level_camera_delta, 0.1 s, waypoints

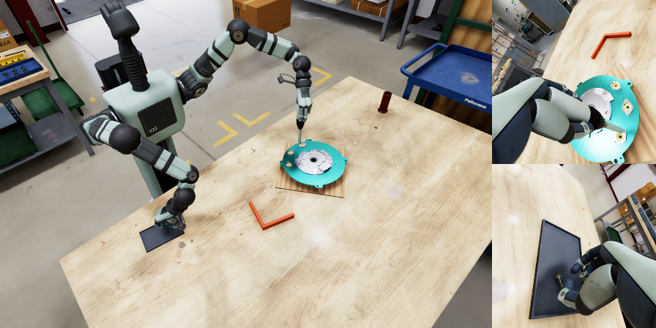R -356 957 610, 0 100 -1, -100 0 7, 4, tips 14 27 91, 15 51 92, 5 37 62, -9 34 55. L 170 772 994, -3 100 -3, -11 3 99, 27, tips 12 -19 105, 19 -59 105, 5 -59 106, -9 -36 46. Base. Camera 983, -5 72 69, 100 7 0

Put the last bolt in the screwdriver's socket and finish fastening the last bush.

R500500500501500500501t500500499i500500500m500500500r500500500 L498508502500501500484t502470489i499515495m500516494r500501501 B500500500
